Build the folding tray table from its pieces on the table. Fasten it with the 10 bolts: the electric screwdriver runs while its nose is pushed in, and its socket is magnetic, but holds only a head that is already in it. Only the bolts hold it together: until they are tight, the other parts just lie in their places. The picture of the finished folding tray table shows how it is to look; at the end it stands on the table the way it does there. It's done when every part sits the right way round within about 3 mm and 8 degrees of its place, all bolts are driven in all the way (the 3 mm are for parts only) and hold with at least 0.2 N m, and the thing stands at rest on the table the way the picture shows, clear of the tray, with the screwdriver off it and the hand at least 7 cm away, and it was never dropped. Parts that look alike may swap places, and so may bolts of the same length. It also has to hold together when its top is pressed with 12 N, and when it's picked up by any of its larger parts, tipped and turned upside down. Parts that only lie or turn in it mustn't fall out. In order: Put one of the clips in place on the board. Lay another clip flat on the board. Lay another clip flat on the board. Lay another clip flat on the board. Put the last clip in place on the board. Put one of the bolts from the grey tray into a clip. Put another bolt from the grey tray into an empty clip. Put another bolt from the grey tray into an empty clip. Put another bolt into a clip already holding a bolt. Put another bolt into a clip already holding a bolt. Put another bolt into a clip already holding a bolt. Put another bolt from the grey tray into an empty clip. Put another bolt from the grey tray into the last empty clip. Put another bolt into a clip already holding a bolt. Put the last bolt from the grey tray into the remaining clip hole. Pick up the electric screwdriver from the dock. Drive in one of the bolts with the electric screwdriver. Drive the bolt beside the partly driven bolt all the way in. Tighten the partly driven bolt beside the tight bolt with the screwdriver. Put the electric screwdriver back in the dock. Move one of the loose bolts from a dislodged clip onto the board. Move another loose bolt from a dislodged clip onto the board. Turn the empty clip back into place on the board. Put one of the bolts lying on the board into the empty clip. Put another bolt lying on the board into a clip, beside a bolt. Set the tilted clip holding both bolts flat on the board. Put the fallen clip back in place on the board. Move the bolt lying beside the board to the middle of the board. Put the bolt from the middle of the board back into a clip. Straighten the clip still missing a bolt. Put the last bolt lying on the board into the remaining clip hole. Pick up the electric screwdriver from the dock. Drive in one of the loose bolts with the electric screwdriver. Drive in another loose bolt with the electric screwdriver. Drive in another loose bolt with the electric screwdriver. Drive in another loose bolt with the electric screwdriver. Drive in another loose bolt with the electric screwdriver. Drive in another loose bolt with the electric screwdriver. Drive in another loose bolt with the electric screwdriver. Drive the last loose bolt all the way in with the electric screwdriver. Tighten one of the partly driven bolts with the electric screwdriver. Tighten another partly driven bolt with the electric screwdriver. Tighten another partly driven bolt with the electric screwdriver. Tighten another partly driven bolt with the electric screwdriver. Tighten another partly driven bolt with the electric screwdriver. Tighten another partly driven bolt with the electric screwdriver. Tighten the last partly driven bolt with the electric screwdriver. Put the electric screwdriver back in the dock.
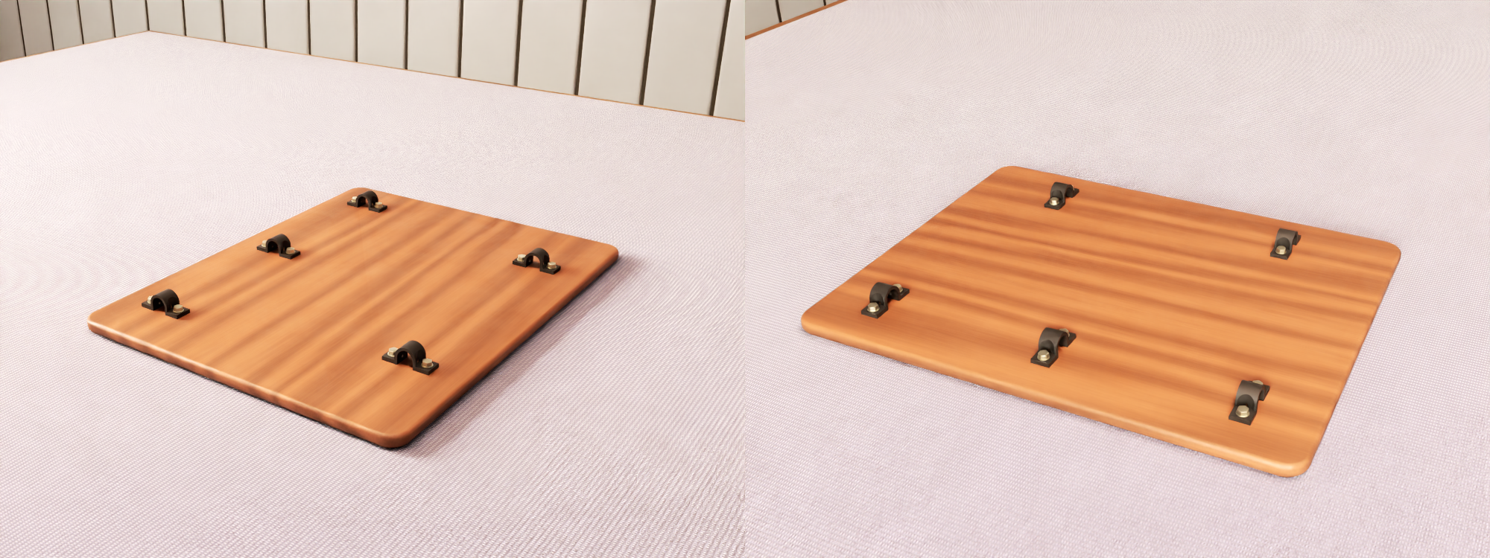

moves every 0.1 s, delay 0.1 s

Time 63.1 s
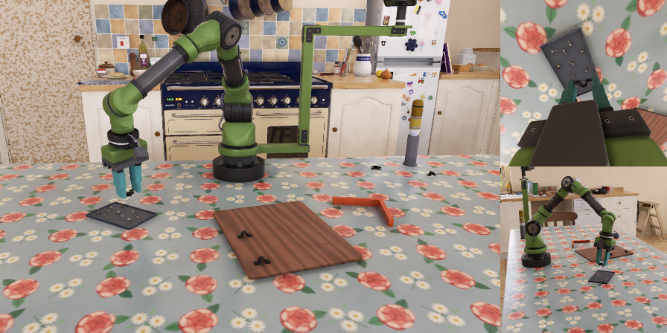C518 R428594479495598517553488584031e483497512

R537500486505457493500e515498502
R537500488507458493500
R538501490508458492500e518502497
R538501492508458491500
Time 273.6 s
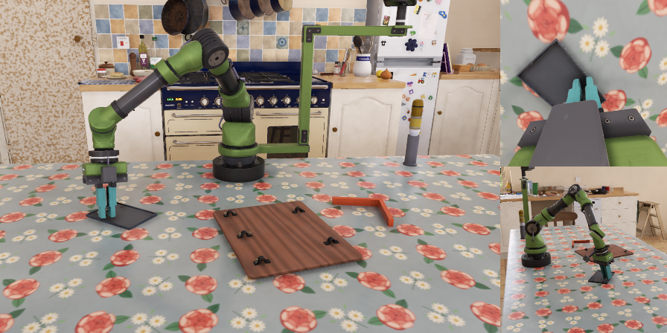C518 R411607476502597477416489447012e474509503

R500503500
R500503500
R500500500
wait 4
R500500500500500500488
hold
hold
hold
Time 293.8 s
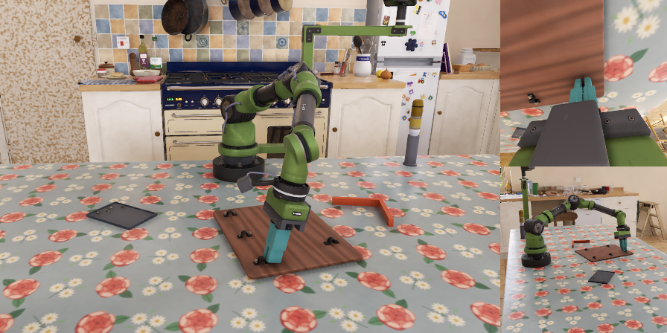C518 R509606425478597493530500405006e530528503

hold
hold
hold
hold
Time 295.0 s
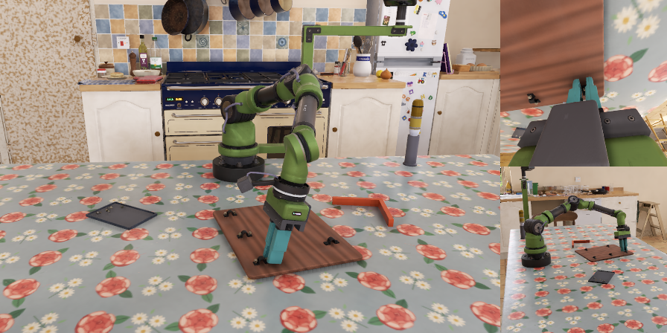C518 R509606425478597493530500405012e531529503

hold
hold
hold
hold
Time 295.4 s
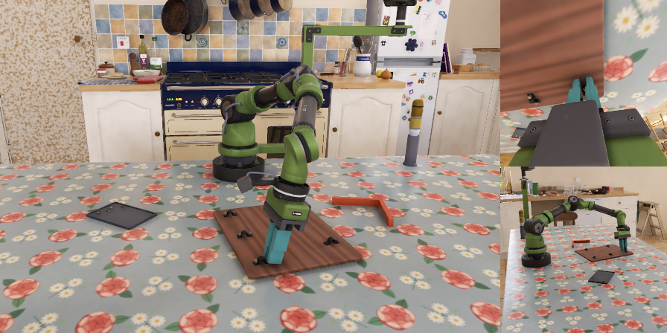C518 R509606425478597493530500405012e531529503

hold
hold
hold
hold
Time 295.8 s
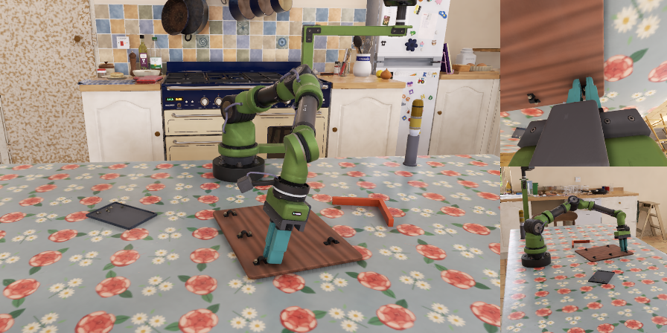C518 R509606425478597493530500405012e531529503

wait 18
R500498500
R500494500
R500485500
R499477500
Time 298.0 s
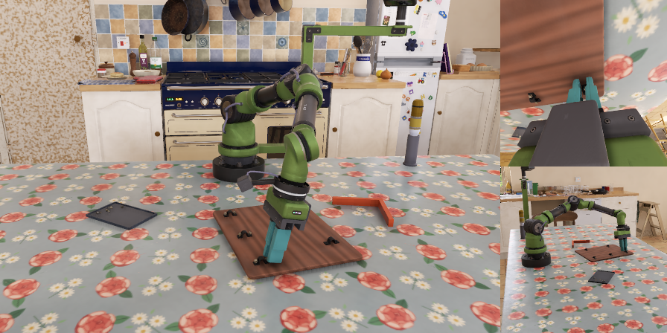C518 R509604425478597493530500405012e531528504

R495476500500499500500
R488482500501498500500
R477491502503498500500
R467498503504497500500
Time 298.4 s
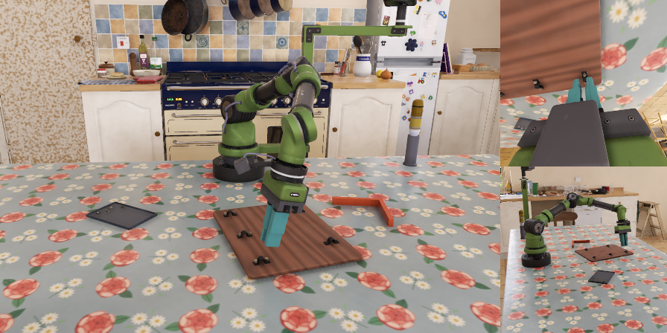C518 R506596425479597494532501405012e528523504

R458500505505495500500
R451499507506495500500
R449499509507495499500
R450499511506494499500
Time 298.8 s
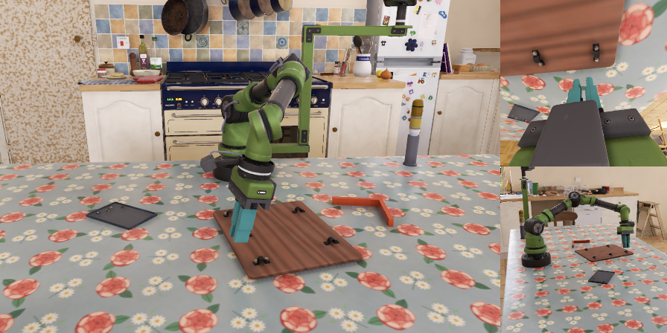C518 R490595427479598499537507407012e522522501

R450500513506494499500
R449500515506494498500
R450500517506494497500
R452500520505494497500
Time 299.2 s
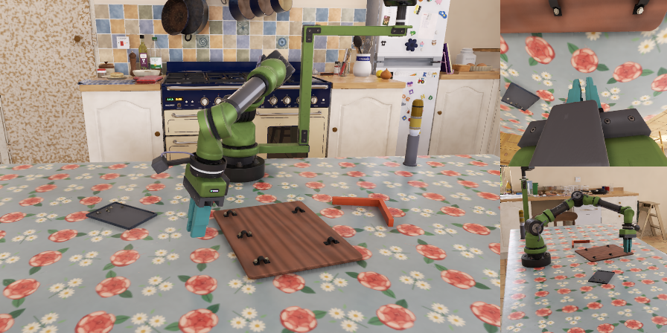C518 R466595434482598507546515413012e509520497

R454500522505495497500
R455500523505495497500
R456500526505494496500
R457499528505494495500
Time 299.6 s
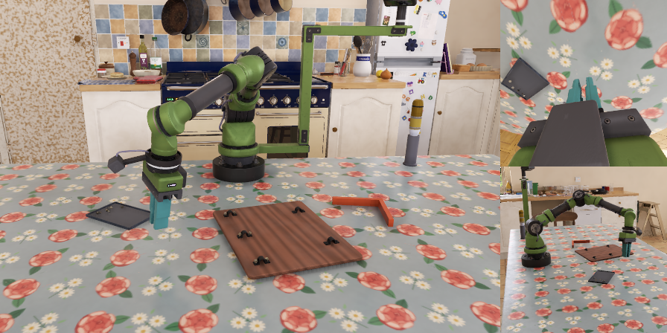C518 R446595444486598513554519418012e498518496

R457499530504494495500
R458500531504494495500
R459501533503494495500
R461501535503494494500
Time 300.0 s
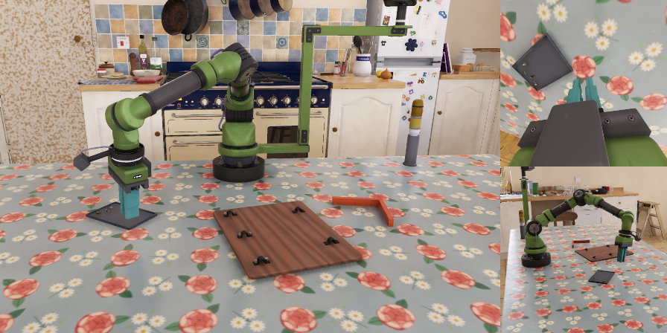C518 R428595457493598518563519425012e486516496

R464501537503493494500
R467500539503493494500
R470499538502494494500
R473499535501495494500
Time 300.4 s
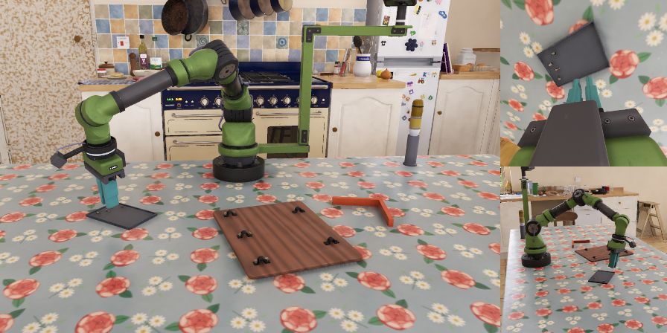C518 R413595473500598522572515432012e476514499

R480502528500496495500
R488505519500497497500
R494512511
R497519505
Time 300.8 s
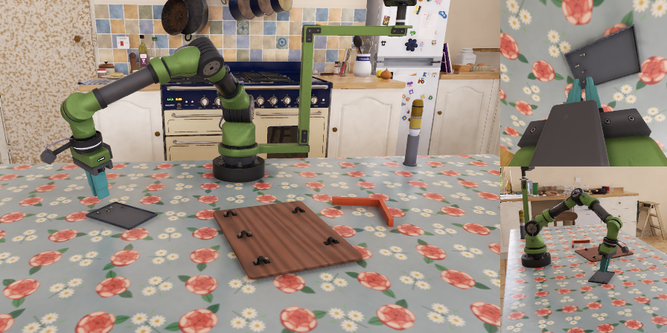C518 R406597484505597522576510436012e470514500

R499519501
R500513500
R500507500
hold
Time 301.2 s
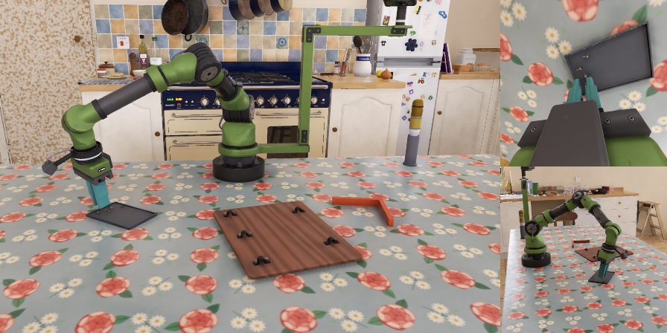C518 R406603485505597522576511436012e469517499

hold
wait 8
R500501500
R499502499
R499504498
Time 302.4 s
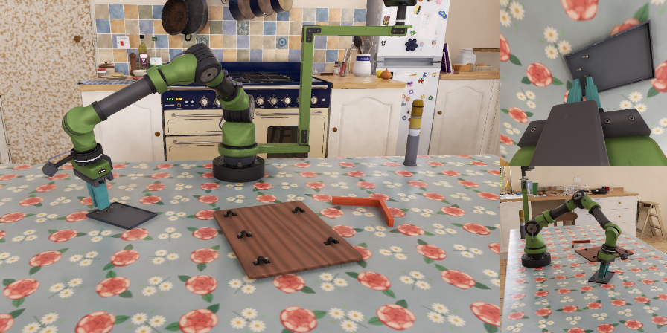C518 R406604485505597522576511436012e469517499

R499505498
R499506499
R499505500
R500504500
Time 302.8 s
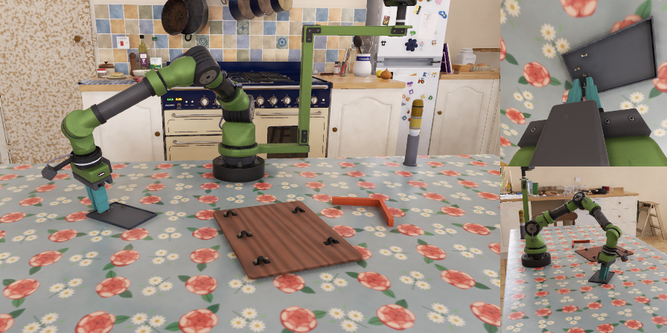C518 R405606484505597522576511436012e468519498

R500503500
R500502499
R500502500
R500503500
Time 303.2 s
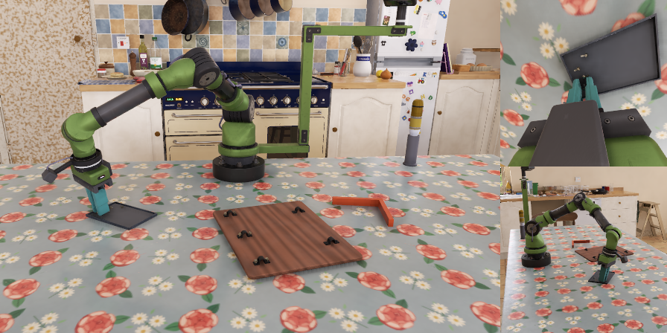C518 R405607484505597522576511436012e468520498

R500503500
R500500500
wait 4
R500500500500500500488
hold
hold
hold
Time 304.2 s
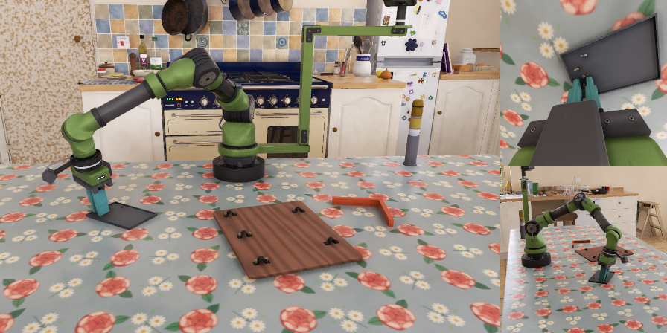C518 R405607484505597522576510436010e468520498

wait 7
R500499500
R500497500
R500495500501498500500
R501494500501492500500
